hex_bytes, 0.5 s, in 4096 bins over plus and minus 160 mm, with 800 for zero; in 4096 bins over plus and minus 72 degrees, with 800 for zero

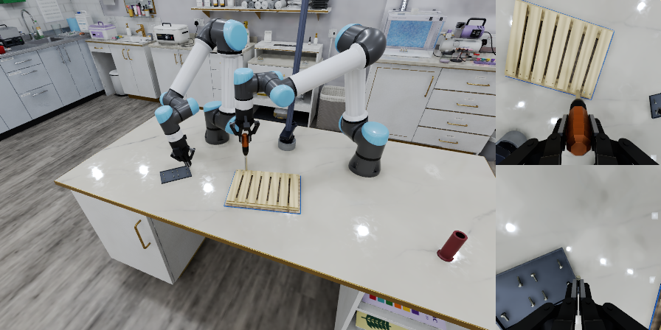R -318 743 1019, 20 98 3, 98 -20 -1, 2. L -28 591 989, -1 100 -1, -99 -1 -12, 29. Camera 805, -2 60 80, 100 3 0

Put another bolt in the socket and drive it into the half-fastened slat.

7AEB0C8576378F3C27FFF7FD806810800800800E1F
